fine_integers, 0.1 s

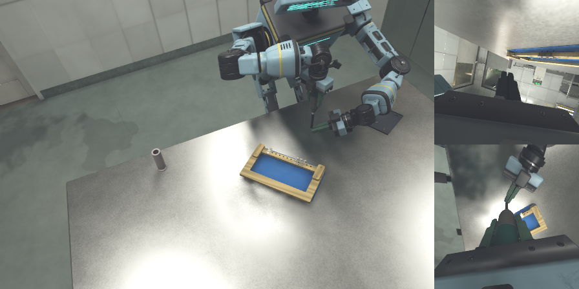R 464 -153 264, 1 0 -100, 94 34 1, 36. L 470 -141 97, -34 -88 -33, 93 -36 0, 2. Base. Camera 1320 -745 1197, -65 14 -75, 33 93 -12
46426,-15282,26391,18023,25676,94,3606,47033,-14148,9724,17629,12088,-12508,181,0,0,0

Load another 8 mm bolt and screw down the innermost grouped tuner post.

46617,-15392,26491,20661,23712,68,3,46996,-14124,9653,17642,12101,-12495,0,-11,-20,0
